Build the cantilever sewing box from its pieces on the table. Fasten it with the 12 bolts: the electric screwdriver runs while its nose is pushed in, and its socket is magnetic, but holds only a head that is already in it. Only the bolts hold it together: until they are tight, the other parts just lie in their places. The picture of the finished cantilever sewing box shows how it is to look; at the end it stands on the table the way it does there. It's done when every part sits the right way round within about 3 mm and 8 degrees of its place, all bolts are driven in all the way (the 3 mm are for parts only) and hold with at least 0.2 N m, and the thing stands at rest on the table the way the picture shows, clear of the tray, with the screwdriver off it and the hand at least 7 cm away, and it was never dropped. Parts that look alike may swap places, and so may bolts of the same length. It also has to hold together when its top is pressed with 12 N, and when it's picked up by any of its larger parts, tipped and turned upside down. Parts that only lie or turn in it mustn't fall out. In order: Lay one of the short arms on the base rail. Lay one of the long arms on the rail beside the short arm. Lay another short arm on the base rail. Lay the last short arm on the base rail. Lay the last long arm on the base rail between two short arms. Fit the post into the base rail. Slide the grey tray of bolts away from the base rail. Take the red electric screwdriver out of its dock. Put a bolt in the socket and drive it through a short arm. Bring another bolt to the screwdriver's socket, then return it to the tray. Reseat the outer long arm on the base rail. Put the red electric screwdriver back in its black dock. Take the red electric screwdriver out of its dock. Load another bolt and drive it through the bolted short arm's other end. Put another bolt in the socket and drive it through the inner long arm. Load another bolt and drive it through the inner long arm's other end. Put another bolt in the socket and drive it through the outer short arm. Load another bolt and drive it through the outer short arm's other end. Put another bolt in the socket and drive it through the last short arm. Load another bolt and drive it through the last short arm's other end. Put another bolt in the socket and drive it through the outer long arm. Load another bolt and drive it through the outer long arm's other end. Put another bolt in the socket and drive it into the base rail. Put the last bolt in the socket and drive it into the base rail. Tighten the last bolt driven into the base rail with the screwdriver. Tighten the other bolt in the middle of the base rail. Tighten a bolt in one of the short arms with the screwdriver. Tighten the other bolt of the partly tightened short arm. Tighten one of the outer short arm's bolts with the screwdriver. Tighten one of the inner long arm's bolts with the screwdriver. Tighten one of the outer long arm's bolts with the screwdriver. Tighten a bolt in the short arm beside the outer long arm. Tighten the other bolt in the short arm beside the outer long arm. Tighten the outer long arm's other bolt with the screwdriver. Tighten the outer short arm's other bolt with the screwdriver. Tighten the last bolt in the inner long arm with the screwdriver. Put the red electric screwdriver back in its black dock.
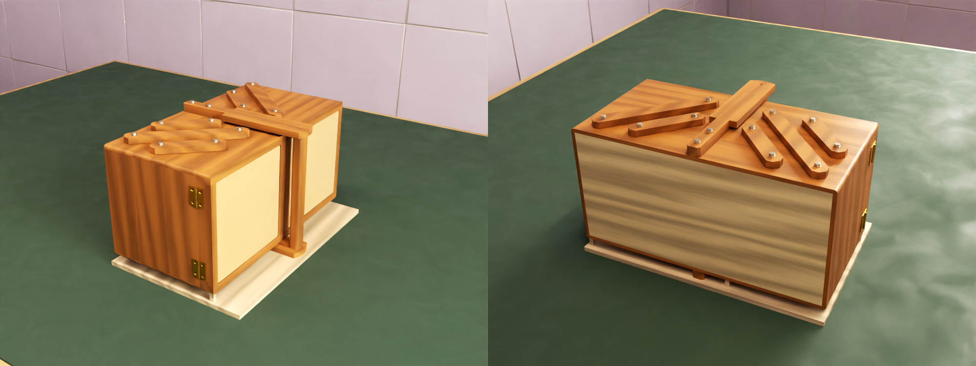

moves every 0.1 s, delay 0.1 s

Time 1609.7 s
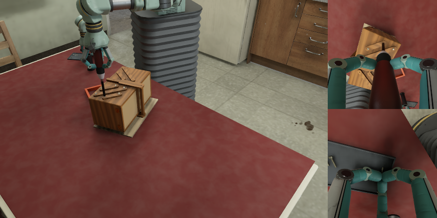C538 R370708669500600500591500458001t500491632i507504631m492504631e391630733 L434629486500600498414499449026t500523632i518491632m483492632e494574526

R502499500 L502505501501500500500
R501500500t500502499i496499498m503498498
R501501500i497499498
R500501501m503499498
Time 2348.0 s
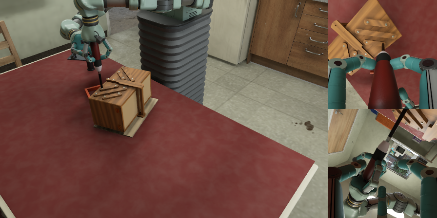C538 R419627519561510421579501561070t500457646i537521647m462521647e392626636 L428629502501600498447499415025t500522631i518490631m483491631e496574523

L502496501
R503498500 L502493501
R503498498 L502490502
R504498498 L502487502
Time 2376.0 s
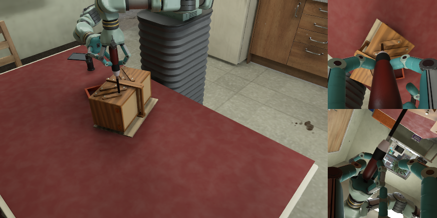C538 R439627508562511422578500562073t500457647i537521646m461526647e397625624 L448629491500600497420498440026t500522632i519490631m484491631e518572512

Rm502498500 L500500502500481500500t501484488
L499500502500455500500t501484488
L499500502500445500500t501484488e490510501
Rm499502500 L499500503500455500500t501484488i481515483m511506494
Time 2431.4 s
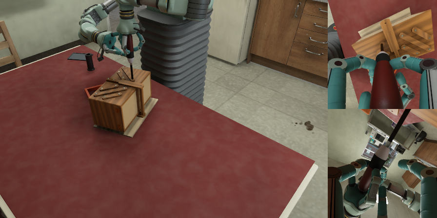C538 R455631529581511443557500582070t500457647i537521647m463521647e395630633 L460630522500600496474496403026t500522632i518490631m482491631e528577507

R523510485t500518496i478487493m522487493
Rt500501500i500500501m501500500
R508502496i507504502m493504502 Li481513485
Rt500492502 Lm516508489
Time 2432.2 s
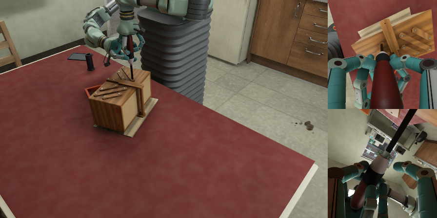C538 R462635524581510443557500582048t500463646i524514645m475518645e400632627 L460630521500600496474496403026t500522631i519490631m483490631e528577507

Rt500500501i509505504m491502504 Lt501485489
Rt500500501i519509507m481507507 Lt501485489i480514485
Ri523510508m476509508
Rt500503500i512505503m480507504 Li482512488
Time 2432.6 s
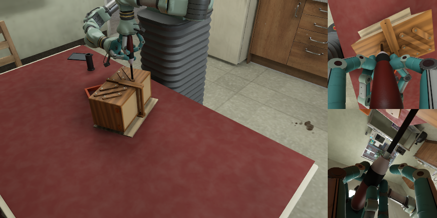C538 R462635524581511443558500582044t500464647i525515646m479515645e400632627 L460630522500600496474496403026t500522631i518490631m482491631e528577507

Rt500502500i499499500m489500503
Rt500502499i494497499m499495501
Rt500502499m502494500 Lt501485489
Ri495497500m503494500 Lt501485489
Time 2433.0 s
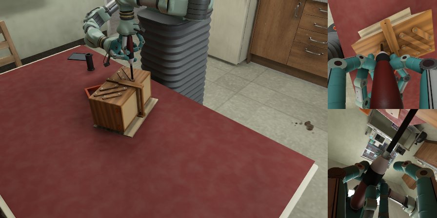C538 R462635524581511443557501582051t500463647i527515647m475519647e400632627 L460631521500600496474496403026t500522631i518490631m483491631e528577507

Rt500501500i496498500m503494500 Lt501485489
Rt500503499i498499499m500495499 Lt501485489
Rt500511497i490494495m508491495 Lt501485489i482512487
Rt500521493i479488489m519485489 Lt501485489
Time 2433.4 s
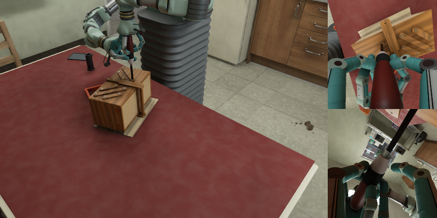C538 R462635524581511443557501582044t500463647i523513646m479516646e400632627 L460631521500600496474496403026t500522631i518490631m482491631e528577507

Rt500530488i470483481m528480481 Lt501485489i481512487
Ri477487485m521485486 L500503501t501485489i480513485
Rt500531487i483486488m517486488 Lt501485489
Rm511486492
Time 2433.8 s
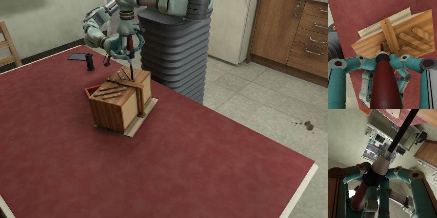C538 R462635524581511443558501582022t500467646i510508640m493509639e400632627 L460631522500600496474496403026t500522631i517490631m482491631e528577507

Ri484486489
Rt500529487i484485488m511485491
R501497502i485484488m511484490 Li481514485
Rm510485491
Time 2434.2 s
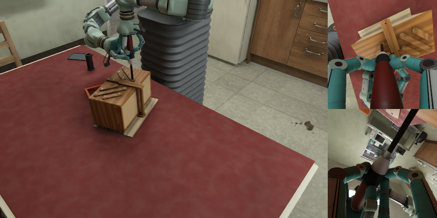C538 R462635524581511443558500582021t500467646i510508641m494509640e400632627 L460631522500600496475496403026t500522631i516489631m481492631e528577507

Rm509485491 Li483514486
Rt500530486i486484488 Li483514487m517507489
Rm509484491
R501498502i486483488 Li483514486
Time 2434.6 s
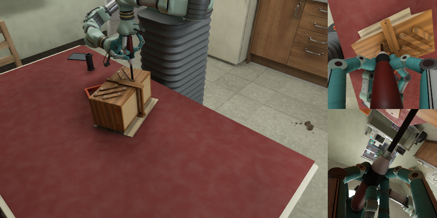C538 R462635524581511443558500582022t500467646i510508641m494509640e400632627 L460631522500600496474496403026t500522631i517489631m481491631e528577507

Rm508484492 L501503501
Rt500531486i487483488m507484492
hold
Ri487483489 L501504501i482515486
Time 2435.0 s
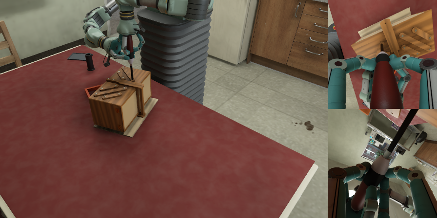C538 R462635524581511443558500582022t500467646i510507641m493509640e400632627 L460631522500600496474496403026t500522631i517489631m481491631e528577507

hold
R500499502i488483489m506484493
L500504501i482516485m518506489
Ri488483489m505484493
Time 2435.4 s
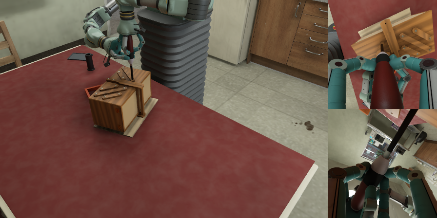C538 R462635524581511443557500582022t500466646i510507641m493508640e400632627 L460631522500600496475496403026t500522631i517489631m481491631e529577507

Rm505484493 Li484515487
Ri489482489 Li484514487
Rt500532485m504484494
Li483515486
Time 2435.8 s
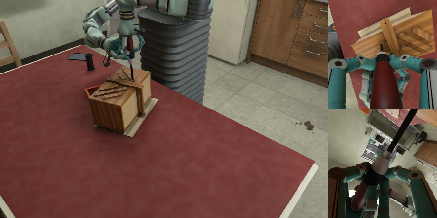C538 R462635524581511443558500582022t500466646i510507641m493508640e400632627 L460631522500600496474496403026t500522631i517489631m481491631e528577507

Li482515485
Ri490482489m503483494 Li483515486
Rt500529487i489486491m505487495 L500502501
Rt500514495i495494496m502495498 L500500501
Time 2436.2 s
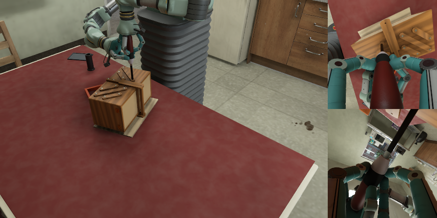C538 R462635524581511443558500582022t500466646i510507641m493508641e400632627 L460631522500600496474496403026t500522631i517489631m481491631e528577507

Rt500499500i500500501m499500500 L500498501
Rt500498500i502500500m499501500 L501497501
R501498501t500501500i501500500m500499500
R501498501t500500499i502500500m499500500
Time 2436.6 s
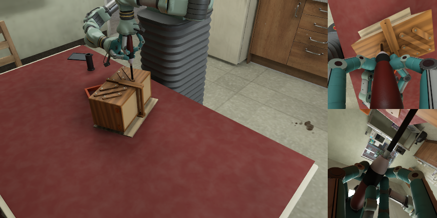C538 R462635524581510443557500582026t500463647i511508642m492510641e400632627 L460630521500600496474496403026t500522631i518490631m482491631e528577507

Rt500497500i504501500m496501500
R501498501t500487500i523511504m475511504
Rt500485500i530515504m467514504 Li482515485
Rt500492500i522512504m476510504
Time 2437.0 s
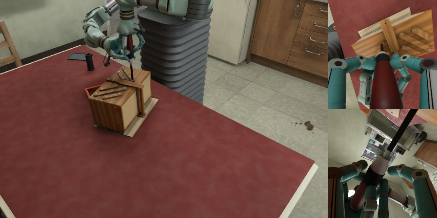C538 R462635524581511443557500582047t500456647i522513644m480514643e400632627 L460630521500600496474496403026t500522631i518490631m482491631e529577507

Rt500502500i509505501m485505502 L500499502i484514488
Rt500507500m492501502 Li483515486
Rm499500501 Li482515485
hold
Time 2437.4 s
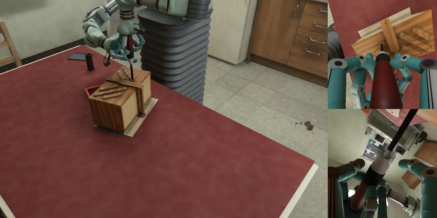C538 R462634524581511443557500582073t500455647i537521646m461522647e400632627 L460630522500600496474496403026t500522631i518490632m482491631e529577507

hold
hold
hold
Rm501500500 Lm518506488
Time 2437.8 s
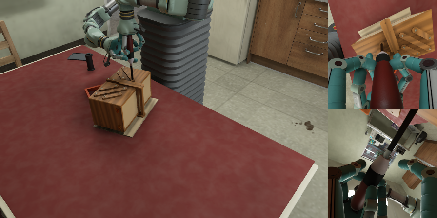C538 R462634524581511443557500582071t500457647i537521646m462522647e400632627 L460630522500600496474496403026t500522631i518490631m482491631e528577507

hold
hold
Li483515486
hold
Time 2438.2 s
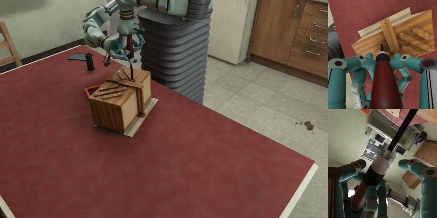C538 R462634524581511443557500582070t500457647i537521646m462522647e400632627 L460630522500600496474496403026t500522631i518490631m482491631e528577507

hold
Li482515485
hold
hold
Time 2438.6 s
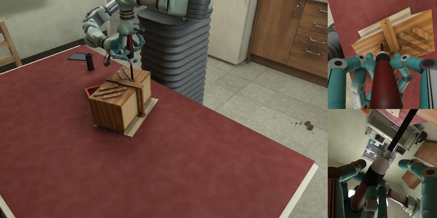C538 R462634524581511443557500582070t500457647i537521646m462522647e400632627 L460630522500600496474496403026t500522631i518490632m482491631e528577507

Li482514486
hold
hold
hold
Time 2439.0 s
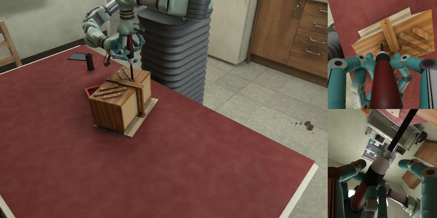C538 R462634524581511443557500582070t500457647i537521646m462522647e400632627 L460630522500600496474496403026t500522631i518490632m482491631e528577507

hold
hold
hold
hold
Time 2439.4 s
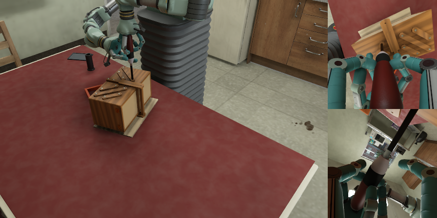C538 R462634524581511443557500582070t500457647i537521646m462522647e400632627 L460630522500600496474496403026t500522631i518490632m482491631e529577507

hold
hold
hold
hold
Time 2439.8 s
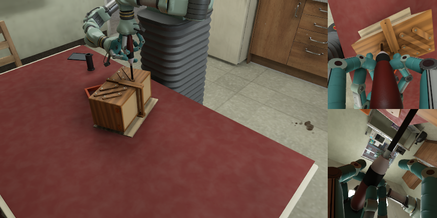C538 R462634524581511443557500582070t500457647i537521646m462522647e400632627 L460630522500600496474496403026t500522631i518490632m482491631e529577507

R498497503 L501498501m517507488
R493495506 L501496501i482514485
R484490512 L501493501
R474485519 L500489502
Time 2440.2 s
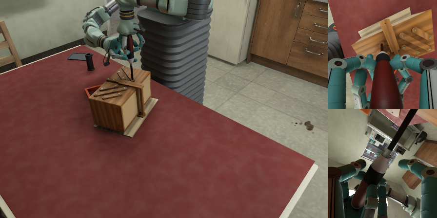C538 R460634525581511443558500582070t500457647i537521646m462522647e399632628 L460630521500600496474496403026t500522631i518490632m482491631e529577507

R466481525 L499485502i481515484
R460479527 L496481504
R458482527500501499500 L489483506500501500500i481514485
R457487524500502499500 L478488509500502500500i482514485
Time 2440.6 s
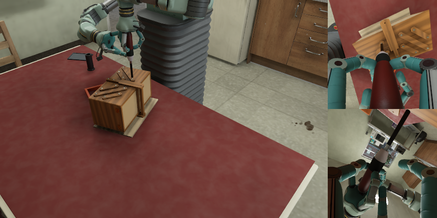C538 R449629532581511442558500582070t500457647i537521646m462522647e393628636 L459626522500600496474496403026t500522631i518490632m482491631e528574508

R459492520500503499500 L469493511500503500500
R464496516 L468496511500503500500i481514485
R473498512499502500500 L474497510
R484499508 L484497507
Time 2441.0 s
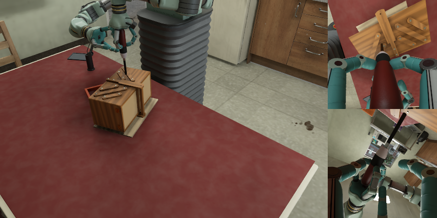C538 R439627537580510440560500580070t500457647i537521646m462522647e390627642 L451625524500600497472497404026t500522631i518490632m482491631e521573510

hold
hold
hold
R501498500
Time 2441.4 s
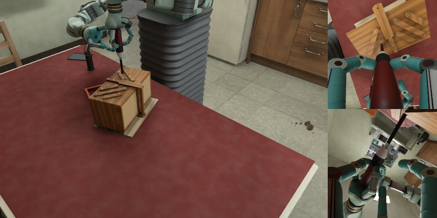C538 R436627538579510440560501580070t500457647i537521646m462522647e390627644 L448625526500600497471497404026t500522631i518490632m482491631e517573512

hold
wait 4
Li481514484
hold
hold
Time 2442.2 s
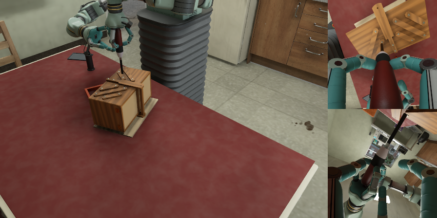C538 R436627538579510440560501580070t500457647i537521646m462522647e390627644 L448625526500600497471497404026t500522631i518490632m482491631e517573512

hold
hold
hold
hold
Lm517508488
L501498501500501500500
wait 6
Lt500485489
hold
hold
L502498501500498500500
L502499500500487500500
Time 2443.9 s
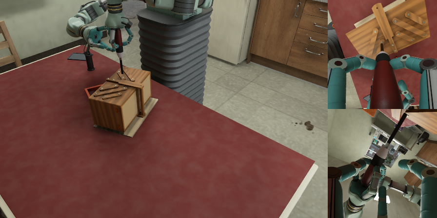C538 R436627538579510440560501580070t500457647i537521646m462522647e390627644 L448625526500600497470497405026t500522632i518490632m482491631e517573512

L502501500499474500500
L502504499499460501500
L501506499499453501500i481513484
L501507499500453501500
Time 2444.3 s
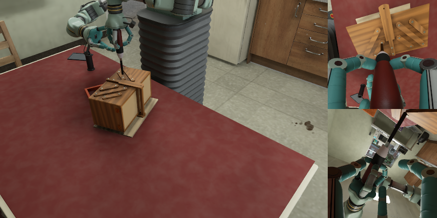C538 R436627538579510440560501580070t500457647i537521646m462522647e390627644 L449626525500600496496496400026t500522631i518490632m482491631e517574511

L501506499500460500500
L501504500500476500500
L501503500500494500500
L502501501500520500500
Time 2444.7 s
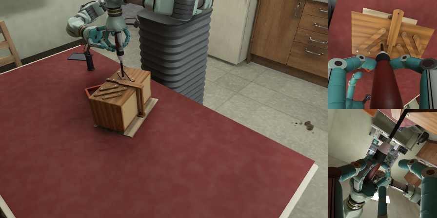C538 R436627538579510440560500580070t500457647i537521646m462522647e390627644 L449628525502600496534496406026t500522631i518490632m482491631e516578511

L502500501500543500500
L503499501500559500500
L503499500500567500500
L503499500500570500500
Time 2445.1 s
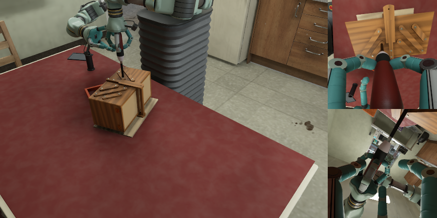C538 R436627538579510440560501580070t500457647i537521646m462522647e390627644 L449629525500600496486496401026t500522631i518490632m482491631e517576511

L502499501500569500500
R501499501 L502499501500563501500
L502499501500550501500
Rm502494499 L501499502500517501500i481513485
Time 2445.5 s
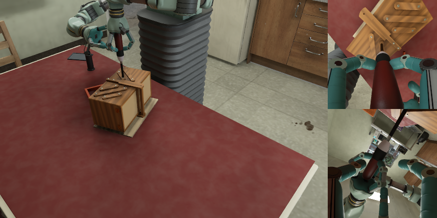C538 R436627538579510440560501580073t500457647i537521646m461526647e390627644 L449629524498600497433497426026t500522631i518490631m482491631e519573511

L500499502499481500500
L500499502500455500500
L499497502500445500500
Rm499502501 L499498502500456501500m517509488
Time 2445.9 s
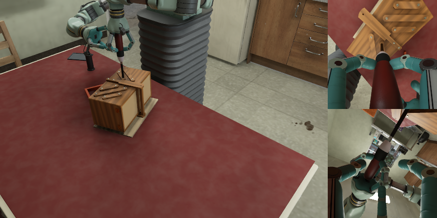C538 R435627538579510440561501580068t500457647i537521646m464519645e390627644 L449629524498600497442496419026t500522632i518491632m483490631e519573511

L499498502499471500500
Rm498505502 Li480512484
Rm500501501
hold
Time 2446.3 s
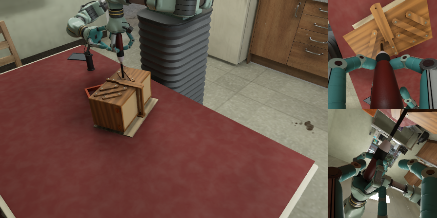C538 R436627538579510440560500580071t500457647i537521646m462522647e390627644 L449629525499600496470496405026t500523632i518491632m483490632e518575511

hold
Rm500499500
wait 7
Lm517509487
hold
hold
hold
hold
hold
hold
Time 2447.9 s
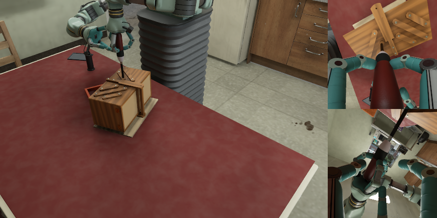C538 R436627538579510440560501580070t500457647i537521646m462522647e390627644 L449629525499600496471496405026t500523632i518491632m483491632e518575511

Lm517510487
hold
Li480511484
Lt500485490i480511485
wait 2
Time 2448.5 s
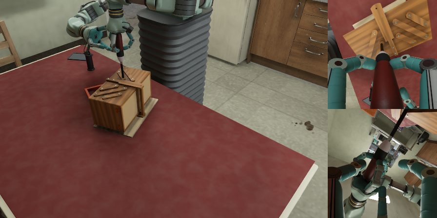C538 R436627538579510440560501580070t500457647i537521646m462522647e390627644 L449629525499600496471496405026t500523632i518490632m482491632e518575511

R505500498
R510503494 L501500501
R518507489 L501501501
R525511484 L501503501
R531513481501500500500 L501504501
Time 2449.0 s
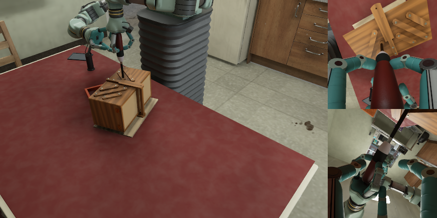C538 R438628536579510440560501580070t500457647i537521646m462522647e390627643 L449629525499600496471496405026t500523632i518490632m482491632e518575511

R533514479t500503500i498499501m503499500 L501505500
R530513480t500505499i494497499m507496498
R525511484t500515496i482489495m519489494 L501504500
R517508490500500501500t500525492i470483488m530482487 L501503501
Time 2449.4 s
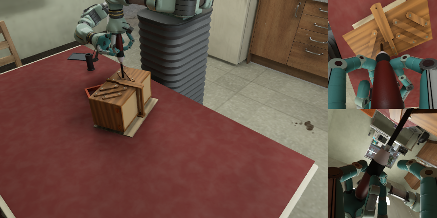C538 R447633530579510440560500580062t500460646i534520646m467519646e394630636 L449630525499600496471496405026t500523632i518490631m482491632e518575511

R510504495t500497501i504502501m496502501
Rt500491503m486508505
Rt500493503i511505506m487506506
Rt500506499i492495499m505496500
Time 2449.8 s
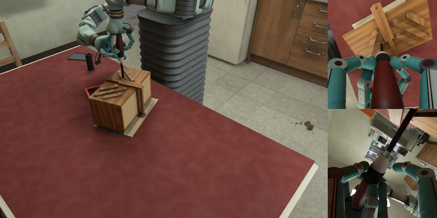C538 R450635528579511440560500580054t500461646i529517645m473517645e396631633 L449630525499600496471496404026t500523632i518491631m482491632e518575511

Rt500519495i478487492m520487493
R501499501t500527490i468482483m531481484 L501498501
Rt500528489i473485483m527482483
Rt500529488i481487488m519486488
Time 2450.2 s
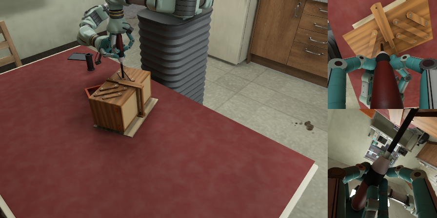C538 R450634527579511440560500580024t500467646i510508640m490509640e396632633 L449630525499600496471496405026t500523631i517490631m482491632e518575511

R501499503i486487491m511487493
Rt500530488i487486491m508487494
Rt500525490i490487492m505488495 L500500500
Rt500519494i497490497m498491499
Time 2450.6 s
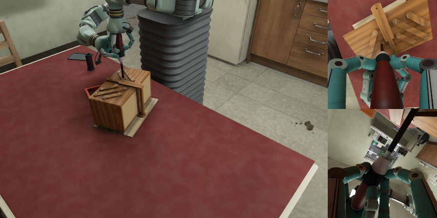C538 R450634527579511440560501580022t500467646i509508641m493509640e396631633 L449630525499600496471496405026t500523632i517490631m482491632e518575511

Rt500513496i504493500m492494502
Rt500510497i508495502m488497504
Rt500508498i511499503m486499504
Rt500506499i511501504m487501504 L500503500
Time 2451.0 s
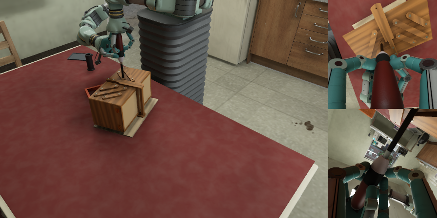C538 R450634527579511440560501580026t500465646i511508641m488509642e396631633 L449630525499600496470496405026t500523632i517490631m482491632e518575511

R502499502t500505499i510502504m491502503 L500505500
R503499502500499499500t500504499i505502502m494502502 L500506500
Ri501503501m496502502 Li482511487
R503498502t500508498i495500499m500499500
